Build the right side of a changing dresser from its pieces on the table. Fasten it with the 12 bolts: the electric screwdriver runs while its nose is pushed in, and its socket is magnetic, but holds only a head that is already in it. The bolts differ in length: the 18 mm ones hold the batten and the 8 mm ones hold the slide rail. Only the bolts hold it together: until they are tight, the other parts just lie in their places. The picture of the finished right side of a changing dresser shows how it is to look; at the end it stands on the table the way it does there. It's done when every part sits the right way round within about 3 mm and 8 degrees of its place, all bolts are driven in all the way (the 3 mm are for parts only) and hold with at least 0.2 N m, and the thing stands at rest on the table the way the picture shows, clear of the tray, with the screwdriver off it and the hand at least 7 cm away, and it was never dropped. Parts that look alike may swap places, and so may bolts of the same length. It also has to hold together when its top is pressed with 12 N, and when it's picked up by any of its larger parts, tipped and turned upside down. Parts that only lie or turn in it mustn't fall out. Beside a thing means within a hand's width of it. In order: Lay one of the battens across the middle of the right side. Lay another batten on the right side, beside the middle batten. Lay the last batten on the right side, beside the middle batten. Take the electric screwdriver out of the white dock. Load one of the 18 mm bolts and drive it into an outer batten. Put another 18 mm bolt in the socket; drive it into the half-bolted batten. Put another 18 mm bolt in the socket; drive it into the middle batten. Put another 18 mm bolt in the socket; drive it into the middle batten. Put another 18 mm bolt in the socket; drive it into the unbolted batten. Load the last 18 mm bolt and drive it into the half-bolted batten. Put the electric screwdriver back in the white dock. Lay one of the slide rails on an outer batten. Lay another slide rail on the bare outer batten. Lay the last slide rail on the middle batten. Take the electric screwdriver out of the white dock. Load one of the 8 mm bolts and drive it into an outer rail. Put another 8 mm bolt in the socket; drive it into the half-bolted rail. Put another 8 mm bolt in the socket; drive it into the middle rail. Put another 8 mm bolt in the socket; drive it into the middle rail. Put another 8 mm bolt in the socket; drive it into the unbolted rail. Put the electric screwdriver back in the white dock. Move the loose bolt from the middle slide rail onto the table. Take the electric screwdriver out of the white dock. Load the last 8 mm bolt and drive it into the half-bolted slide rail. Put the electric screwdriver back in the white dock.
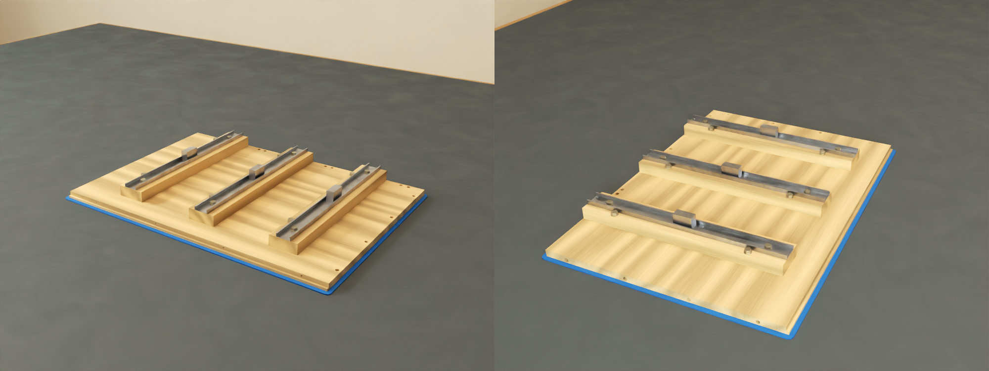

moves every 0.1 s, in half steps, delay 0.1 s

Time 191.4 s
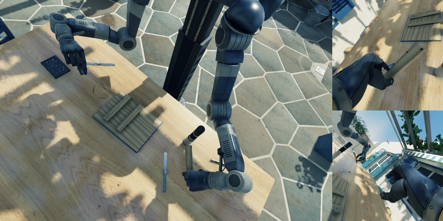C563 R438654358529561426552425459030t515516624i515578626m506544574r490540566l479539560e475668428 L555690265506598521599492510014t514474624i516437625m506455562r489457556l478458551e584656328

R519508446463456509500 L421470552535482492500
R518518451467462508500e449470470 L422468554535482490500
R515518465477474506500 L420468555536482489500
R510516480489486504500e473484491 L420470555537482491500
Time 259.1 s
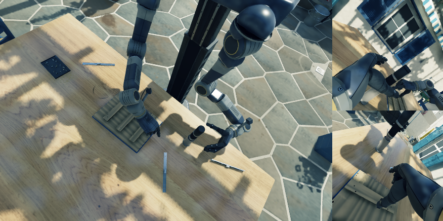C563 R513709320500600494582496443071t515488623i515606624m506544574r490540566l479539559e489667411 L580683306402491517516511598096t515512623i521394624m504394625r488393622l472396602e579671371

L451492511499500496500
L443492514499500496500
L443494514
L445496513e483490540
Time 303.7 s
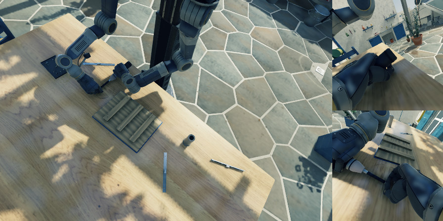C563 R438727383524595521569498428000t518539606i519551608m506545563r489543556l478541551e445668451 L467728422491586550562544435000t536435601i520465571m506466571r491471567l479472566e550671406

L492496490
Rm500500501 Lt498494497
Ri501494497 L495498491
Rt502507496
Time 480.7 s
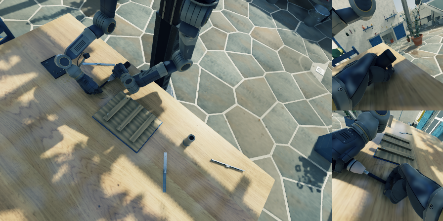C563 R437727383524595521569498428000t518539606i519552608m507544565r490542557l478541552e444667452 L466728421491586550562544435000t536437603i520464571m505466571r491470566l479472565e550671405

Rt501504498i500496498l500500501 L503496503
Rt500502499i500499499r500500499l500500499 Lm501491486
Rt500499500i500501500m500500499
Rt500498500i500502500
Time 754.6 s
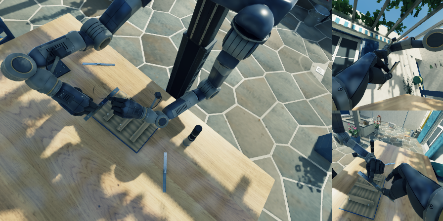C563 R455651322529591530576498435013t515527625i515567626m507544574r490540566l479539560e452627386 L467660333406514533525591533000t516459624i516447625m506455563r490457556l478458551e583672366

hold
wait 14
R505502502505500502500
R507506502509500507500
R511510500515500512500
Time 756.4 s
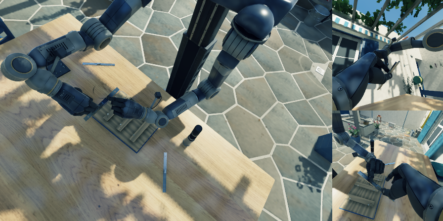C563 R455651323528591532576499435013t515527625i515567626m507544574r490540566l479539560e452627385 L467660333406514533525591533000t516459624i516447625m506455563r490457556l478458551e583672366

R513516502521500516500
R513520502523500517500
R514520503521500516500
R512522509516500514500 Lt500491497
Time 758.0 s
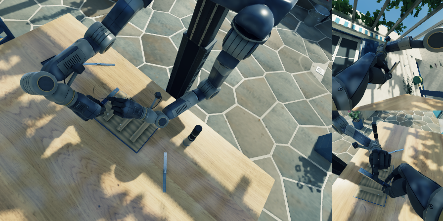C563 R459661326513585552573527437004t515533625i516560626m506544574r490540566l479539560e456629384 L467660333406514533525591533000t515459624i516447625m506455563r490457556l478458551e583672366

Rt500506500i501493500
hold
Rt501505498i501494498m500500499r500500499l500500499
Rt501507497i501492497m500500497r500500497l501500497
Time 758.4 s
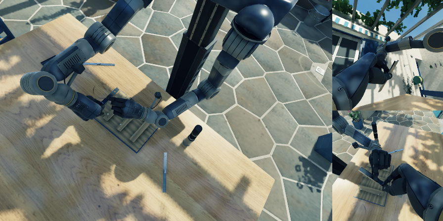C563 R459661326513585551573527437000t515536625i516556627m506544574r490540566l479539560e456629384 L467660333406514533525591533000t515459624i516447625m506455563r490457556l478458551e583672366

Rt501509497i501492497
Rt500510497i501490497m500500497r500500497l501500497
Rt500509498m500500497r500500497l500500498
Rm500500497l500501498
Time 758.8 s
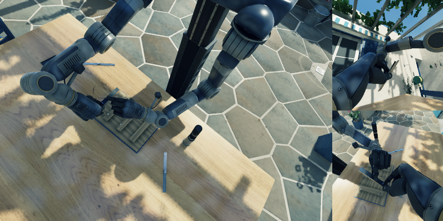C563 R459661326513585551573527437000t515537625i516555626m506544571r490540563l479539557e456629384 L467660333406514533525591533000t515459624i516447625m506455563r490457556l478458551e583672366

Rt501509498m500500497r500501498l500501498
Rm500500497r500501498
Rl500501499
Rr500501499
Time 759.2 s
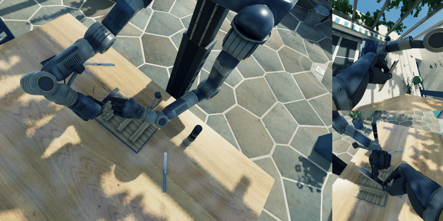C563 R459661326513585551573527437000t515537625i516555626m507544567r490541560l479540554e456629384 L467660333406514533525591533000t515459624i516447625m506455563r490457556l478458551e583672366

Rr500501499
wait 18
Lt500492497
hold
hold
hold
hold
hold
hold
hold
hold
Lt500494498i501505498
Lt500499500i500501500
Lt500501500i500499500
Lt500502500i500498500
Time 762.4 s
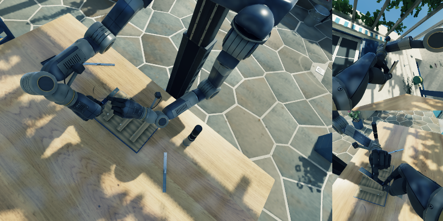C563 R459661326513585552573527437000t515537625i516555626m507544566r490542559l479541554e456629384 L467660333406514533525591533000t515459624i516447625m506455563r490457556l478458551e583672366

Lt500503500i500497500
Lt500505500i499494500m500500501r500500501l500500501
Lt500510500i499490500m500502504r500502504l500502504
Lm500503506r500501503l500501503
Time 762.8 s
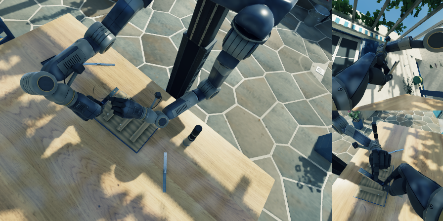C563 R459661326513585552573527437000t515537625i516555626m507544566r490542559l479541554e456629384 L467660333406514533525591533000t515463625i516444626m506455563r490457556l478458551e583672366

Lm500500505r500502506l500501504
Lm500500503
Lm500500502r500500504l501502504
Lm500500502r500500504l501501503
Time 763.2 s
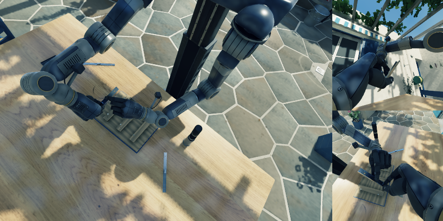C563 R459662326513585552573527437000t515537625i516555626m507544566r490542559l479541554e456629384 L467660333406514533525591533010t515471625i516435625m506456569r490460562l478459556e583672366

Lm500500502r500500502l501501503
L503498501m500500502r500500502
L508498499m500500502
L521496494m500500502
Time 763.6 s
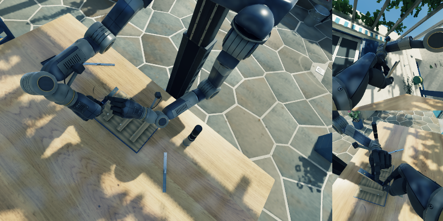C563 R459662326513585552573527437000t515537625i516555626m507544566r490542559l479541554e456629384 L468660333406514533525591533011t515471625i516435626m506457571r490459565l479461559e583672366

L536492489m500500502
R503498501 L555486482
R503496501 L567478478499498498500m500499501
R501490504 L567460478500496489500
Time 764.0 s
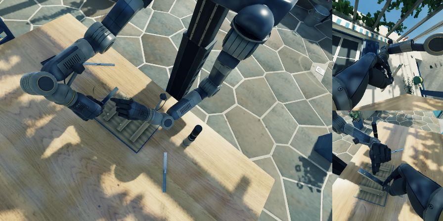C563 R459662326513585552573527437000t515537625i516555626m507544566r490542559l479541554e456629384 L475659330406514532525591533010t515471625i516435626m507457573r490459566l479461559e586671370

R504486511498500501500t501510497 L563442479500494481500
R509490531494498500500e486526531 L560430476498492471500
R516500551489498498500e479548559 L560428472499488462500
R529514568484500497500e479564584 L567436467499484456500
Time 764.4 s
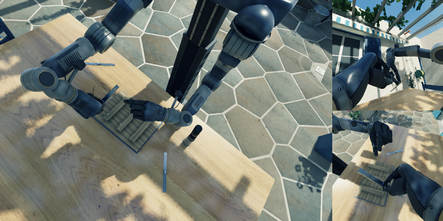C563 R460660329513586550574525437000t515537625i516555626m507544566r490542559l479541554e454632387 L489647324408528528536587534011t515471625i516435625m507456574r490459566l479461559e589671378

R542530574480500497500e485566599 L576450462499484451500
R550546567477498496500e495562604 L582468456499482451500
R556558554477498496500e509556597 L583484453500482453500
R562564541477498496500t502509497 L583500453502484453500
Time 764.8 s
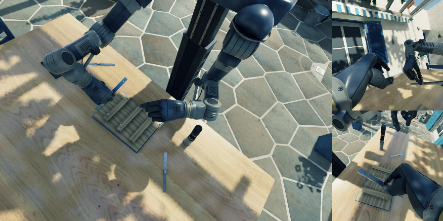C563 R468666343514592536575514435000t515537625i516555626m507544566r490542559l479541554e451646408 L506638315421559516560570539011t515471625i516435625m507456574r490459566l479461559e585671374

R565568527475498496500 L581512454500484453500
R565570515475498496500 L581522454500484453500
R563570503478498497500 L580532456500486453500
R561570491478498497500 L574542458500486453500
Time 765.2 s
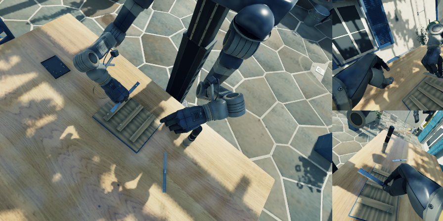C563 R482682349516597518576500435000t515537625i516555626m507544566r490542559l479541554e463660424 L525641304445583507574546549011t515471625i516435625m507456574r490459566l479461559e579671359

R558568479476498498500 L569550460498486454500e506496464
R556566467476498498500 L562558465498486454500
R554560455475498496500 L555566470499486456500
R547548443478498497500 L544570475499488462500
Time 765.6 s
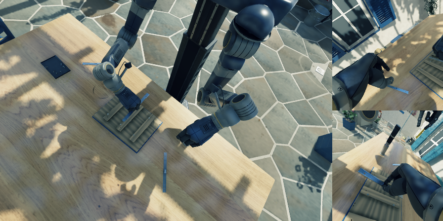C563 R495697343518598502577487437000t515537625i516555626m507544566r490542559l479541554e477667429 L542652295476597502579518558011t515471625i516435625m507456574r490459566l479461559e580670351

R539540437480498499500 L534564481499490468500
R528534441482498498500 L521546488499492479500
R517532453487500498500 L511526496498496490500
R508530474 L504510501
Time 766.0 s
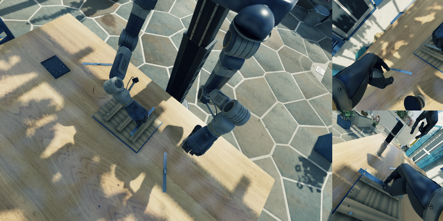C563 R504707329520597488578477441000t515537625i516555626m507544566r490542559l479541554e477667424 L551666290499600501577500564011t515471625i516435625m507456574r490459566l479461559e581671355

R503526490
R499518498
R498510501
R501504502
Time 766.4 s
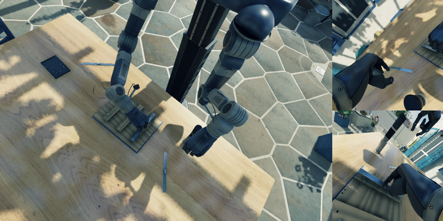C563 R505713325520597485577475442000t515537625i516555626m507544566r490542559l479541554e477667422 L551668290501600501576499565011t515471625i516435625m507456574r490459566l479461559e581671356

hold
hold
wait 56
Rt501509498
hold
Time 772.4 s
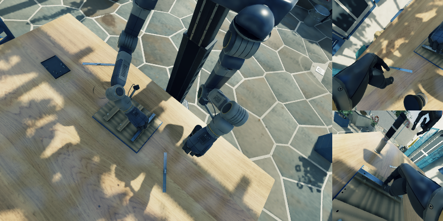C563 R505714325520597485577475442000t515537625i516555626m507544566r490542559l479541554e477667422 L551668290500600501576499565011t515471625i516435625m507456574r490459566l479461559e581671356

hold
hold
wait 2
R501500502
R501504502496502499500
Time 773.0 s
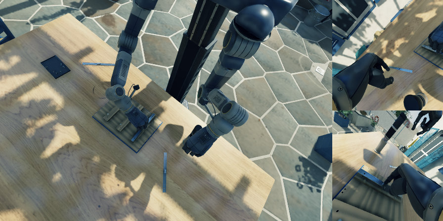C563 R505714325520597485577475442000t515537625i516555626m507544566r490542559l479541554e477667422 L551668290500600501576499565011t515471625i516435625m507456574r490459566l479461559e581671356

R501506504494502500500
R499508504494502500500
R499510504494504500500
R499508504
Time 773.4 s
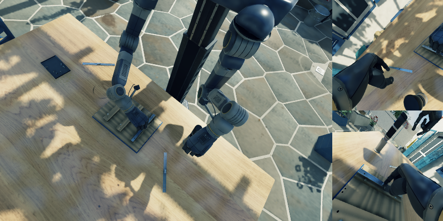C563 R505715326520596481577473442000t515537625i516555626m507544566r490542559l479541554e479667424 L551668290500600501576499565011t515471625i516435625m507456574r490459566l479461559e581671356

R499504503
R497502503
L501500502
R498500505
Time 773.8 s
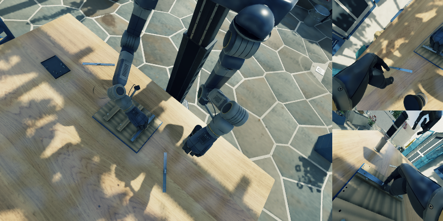C563 R505717326519596480576472441000t515537625i516555626m507544566r490542559l479541554e480668425 L551668290500600501576499565011t515471625i516435625m507456574r490459566l479461559e581671356

R498500505t501506498i501493498
Rt500502500i500498500
R499500503t500499500i500501500
Rt500497500i500501500
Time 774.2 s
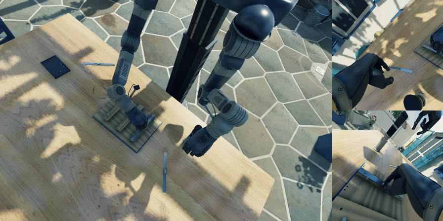C563 R504717326519596480576472441000t515537625i516556627m507544566r490542559l479541554e480668425 L551668290500600501576499565011t515471625i516435625m507456574r490459566l479461559e581671356

Rt500496500i499503500
Rt500495500i499506500
Rt501491499i499514498m500500504r500499503l500500502
Rt501494499i499516497m500500506r500499505
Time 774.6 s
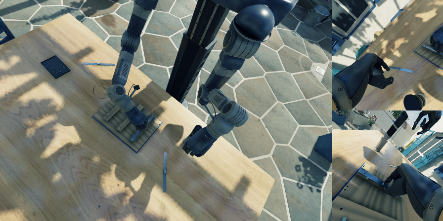C563 R504717326519596480576472441002t515533625i516557627m507544566r490542559l479541554e480668425 L551668290500600501576499565011t515471625i516435625m507456574r490459566l479461559e581671356

Ri499512497m500500503
Ri500501500m500499503r500500504l500499504
Ri500495501m500500502
Rt499501500l500499503
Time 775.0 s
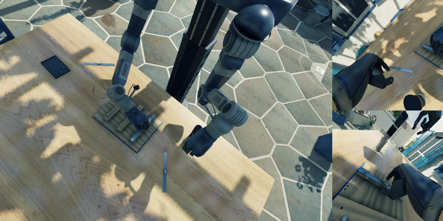C563 R504717326519596480576472441015t515528624i515571625m507543571r490540564l479540556e480668425 L551668290500600501576499565011t515471625i515435625m507456574r490459566l479461559e581671356

Rm500501502
Rt500501500
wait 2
R501498502
R503496501
